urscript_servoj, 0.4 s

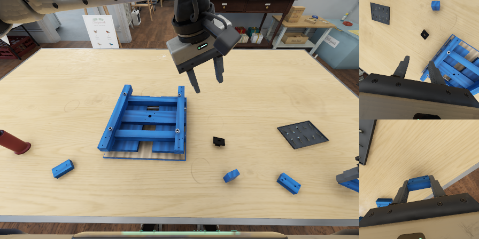R joints 113 121 -123 120 -107 85 33, 212 -490 41, 0 0 -100, -50 -86 1, 50. L joints 103 16 -87 100 -80 75 -80, 396 -68 246, 9 -33 -94, -24 91 -34, 49. Torso joints 352. Base. Head 0 52. Camera 115 0 458, 61 0 -79, 0 -100 0
servoj([1.9754, 2.1163, -2.1475, 2.0971, -1.8663, 1.4862, 0.5844]) # right
rq_move(139) # right
servoj([1.8047, 0.2773, -1.5151, 1.7432, -1.3877, 1.3084, -1.3999]) # left
rq_move(142) # left
set_torso([0.352])
set_base([0.000, 0.000, 0.0000])
set_head([0.0011, 0.9087])

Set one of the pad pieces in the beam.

servoj([1.9939, 2.0926, -2.1093, 2.1074, -1.7952, 1.5433, 0.6313]) # right
rq_move(163) # right
servoj([1.8087, 0.2770, -1.5112, 1.7402, -1.3826, 1.3130, -1.4015]) # left
set_torso([0.349])
